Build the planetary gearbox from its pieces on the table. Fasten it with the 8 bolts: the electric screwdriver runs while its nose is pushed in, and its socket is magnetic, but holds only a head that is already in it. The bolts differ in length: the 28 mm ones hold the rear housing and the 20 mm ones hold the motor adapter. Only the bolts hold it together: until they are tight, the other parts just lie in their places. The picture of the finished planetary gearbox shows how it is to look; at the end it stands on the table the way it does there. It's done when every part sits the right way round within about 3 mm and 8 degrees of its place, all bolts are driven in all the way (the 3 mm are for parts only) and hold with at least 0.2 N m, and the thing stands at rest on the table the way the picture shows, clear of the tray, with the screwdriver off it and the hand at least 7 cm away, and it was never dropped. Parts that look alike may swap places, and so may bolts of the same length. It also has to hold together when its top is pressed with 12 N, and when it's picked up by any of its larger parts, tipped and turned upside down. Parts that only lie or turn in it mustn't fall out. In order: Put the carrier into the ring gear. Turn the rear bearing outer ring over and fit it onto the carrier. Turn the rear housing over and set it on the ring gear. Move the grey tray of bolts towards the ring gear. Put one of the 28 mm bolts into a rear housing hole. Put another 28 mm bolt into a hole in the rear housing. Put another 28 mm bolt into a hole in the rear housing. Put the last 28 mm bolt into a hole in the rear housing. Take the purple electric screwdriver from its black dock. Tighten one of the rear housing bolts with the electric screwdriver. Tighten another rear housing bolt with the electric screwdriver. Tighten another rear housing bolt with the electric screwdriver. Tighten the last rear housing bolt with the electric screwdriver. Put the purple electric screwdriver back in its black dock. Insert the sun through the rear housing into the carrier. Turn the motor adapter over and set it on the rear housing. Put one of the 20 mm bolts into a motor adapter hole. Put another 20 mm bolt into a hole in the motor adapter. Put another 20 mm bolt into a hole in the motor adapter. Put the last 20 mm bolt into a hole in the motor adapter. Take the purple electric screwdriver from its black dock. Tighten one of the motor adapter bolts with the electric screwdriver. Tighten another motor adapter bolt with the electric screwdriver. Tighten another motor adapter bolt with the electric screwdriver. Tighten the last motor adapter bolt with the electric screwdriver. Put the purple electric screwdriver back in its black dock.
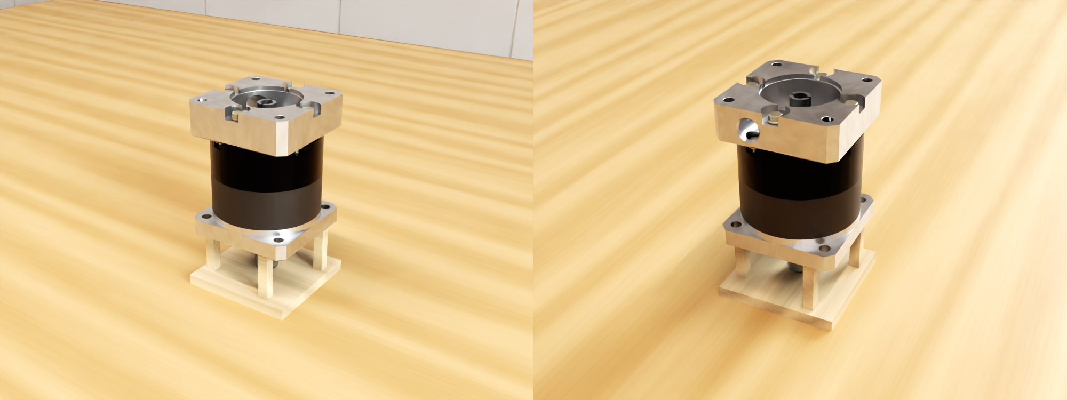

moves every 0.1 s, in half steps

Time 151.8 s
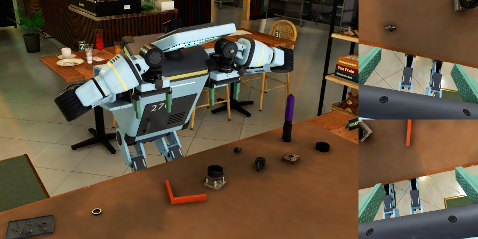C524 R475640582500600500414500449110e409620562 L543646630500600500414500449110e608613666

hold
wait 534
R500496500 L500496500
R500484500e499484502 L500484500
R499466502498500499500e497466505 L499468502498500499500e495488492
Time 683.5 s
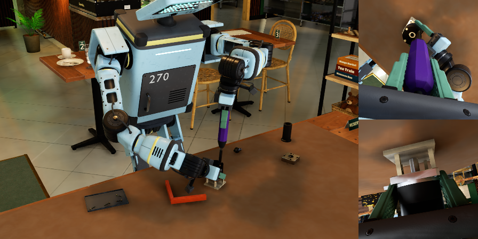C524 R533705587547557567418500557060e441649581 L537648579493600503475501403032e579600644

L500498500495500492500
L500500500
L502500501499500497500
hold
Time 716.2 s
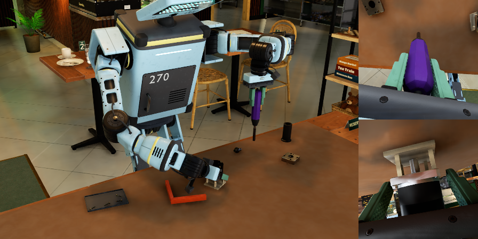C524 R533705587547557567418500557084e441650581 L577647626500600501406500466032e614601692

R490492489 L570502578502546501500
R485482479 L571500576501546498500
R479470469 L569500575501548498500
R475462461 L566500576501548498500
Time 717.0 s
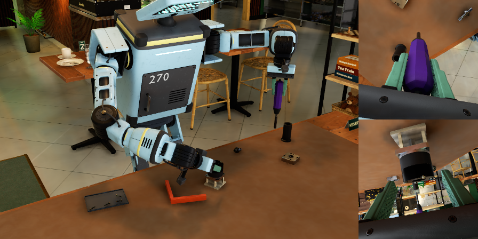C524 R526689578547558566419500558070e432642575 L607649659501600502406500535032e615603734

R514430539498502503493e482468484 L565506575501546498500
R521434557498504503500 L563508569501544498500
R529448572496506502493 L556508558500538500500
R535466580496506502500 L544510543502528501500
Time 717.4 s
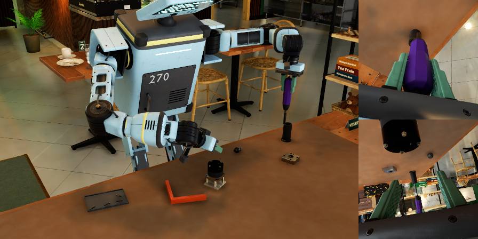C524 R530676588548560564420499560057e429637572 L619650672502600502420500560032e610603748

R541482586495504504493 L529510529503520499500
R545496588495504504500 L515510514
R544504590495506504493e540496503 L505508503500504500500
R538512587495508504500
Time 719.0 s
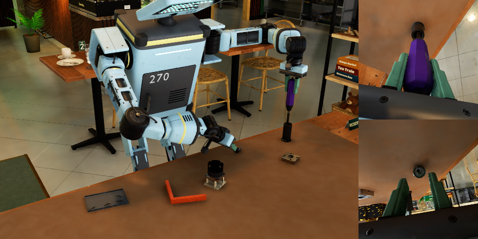C524 R555704640550570552428500569032e456650586 L624653677502600503428499570032e608603751

hold
R500500500
hold
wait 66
L500500500
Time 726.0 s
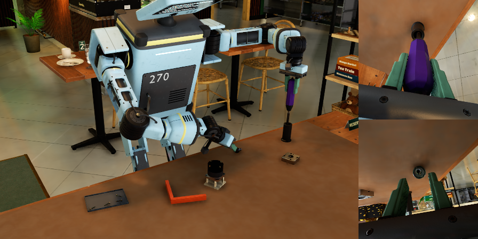C524 R555704640550570552428500569032e456650586 L624654677502600503428499570032e608603751

L501504503
L501508503498500499500
L500512500
L500516500
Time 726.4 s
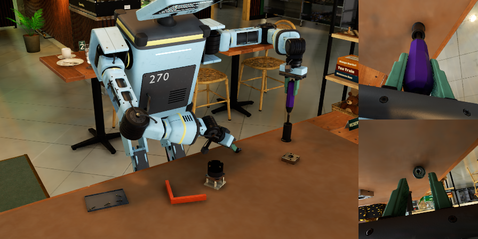C524 R555704640550570552428500569032e456650586 L624656678502600502428500570032e608603752

L500520500
L499524502
L499530502
L500534500
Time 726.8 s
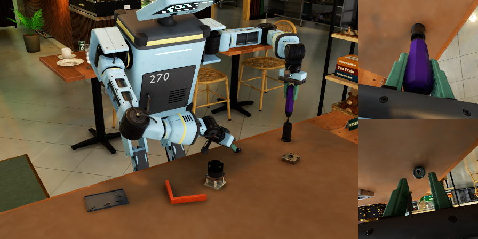C524 R555704640550570552428500569032e456650586 L624663678502600502428500570032e608603752

L500538500
L498540499
L498536499
L500528500
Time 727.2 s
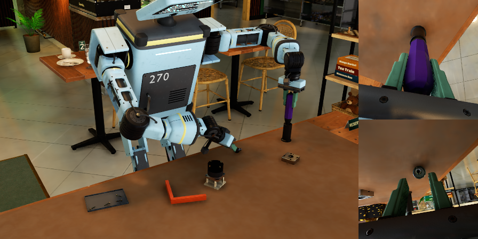C524 R555704640550570552428500569032e456650586 L624670678502600502428500570032e608604751

L499518502
L499518502
L500520500
hold
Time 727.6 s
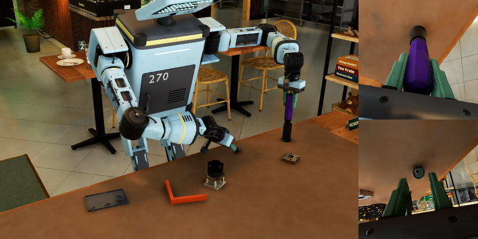C524 R554704641550569552428500569032e456650587 L624671678503600502428500570032e608604751

L499522502
L499524502500500500527
hold
hold
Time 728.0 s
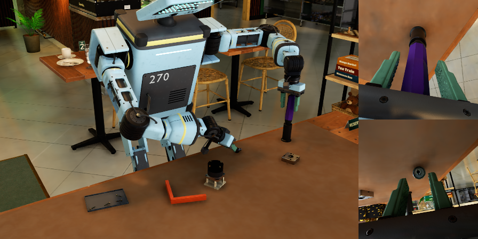C524 R555704640550570552428500569032e456650586 L624674678502600503428500570059e608605751

hold
hold
hold
hold
hold
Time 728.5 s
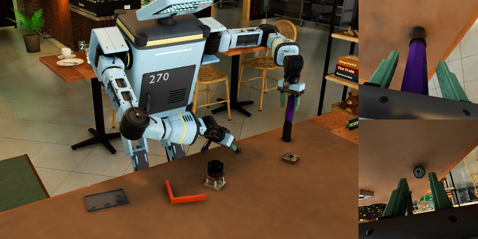C524 R555704640550570552428500569032e456650586 L624674678503600502428500570059e608605751

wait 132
R502500501
R502504504
R506508506
R510512511
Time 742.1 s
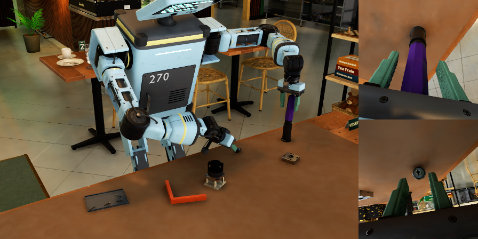C524 R555705641550570552428500569032e457650587 L624674678503600502428500570059e608605751

R514516516502502501500
R517522518
R517524518
R513520513
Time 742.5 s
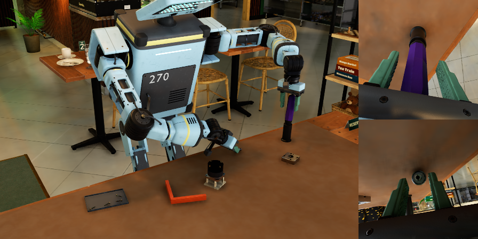C524 R559709645550569552428499570032e460653591 L624674678503600502428500570059e608605751

R510512511
R506506506
R502504504
hold
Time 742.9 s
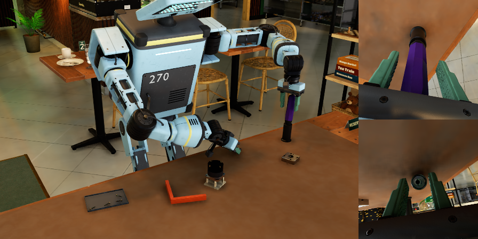C524 R560711646550569552429499570032e462654593 L624674678503600502428500570059e608605751

hold
R500500500500500500468
hold
hold
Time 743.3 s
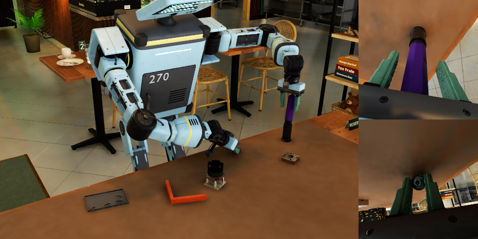C524 R560711646550569552429499570020e462654593 L624674678503600502428500570059e608605751

hold
hold
hold
hold
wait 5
